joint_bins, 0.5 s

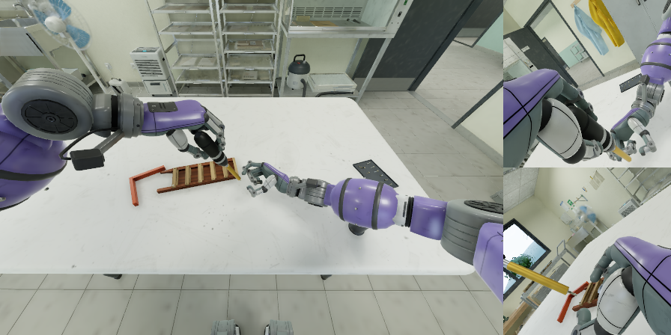R joints 76 42 -91 89 25 29 112, 460 25 889, -30 95 -11, 95 31 9, 25, tips 16 19 107, 16 75 108, 6 44 74, -10 40 66. L joints 68 60 -33 132 84 -54 -2, 427 84 1060, 19 -34 -92, -44 81 -39, 22, tips 15 -24 125, 24 -62 125, 6 -61 126, -10 -43 56. Torso joints 431. Base. Head 0 50. Camera 164 0 1309, 64 0 -77, 0 -100 0

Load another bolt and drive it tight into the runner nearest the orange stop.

157 91 119 104 127 87 144 76 128 128 128 128 128 128 128 128 128 128 128 128 104 148 149 83 187 133 47 18 128 128 128 128 128 128 128 128 128 128 128 128 128 128 128 128 128 128
